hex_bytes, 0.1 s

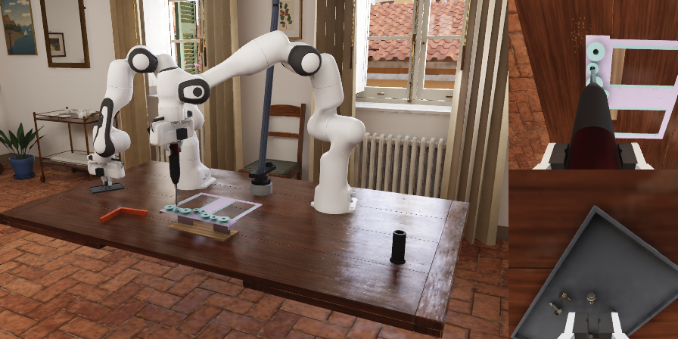R -709 641 2108, 0 100 1, 89 1 -46, 7. L -290 368 1593, 0 100 0, 50 0 87, 37. Camera 669, 0 27 96, 100 1 0

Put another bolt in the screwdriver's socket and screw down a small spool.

7FA7F9807800800800FE78067FF809800800800A82
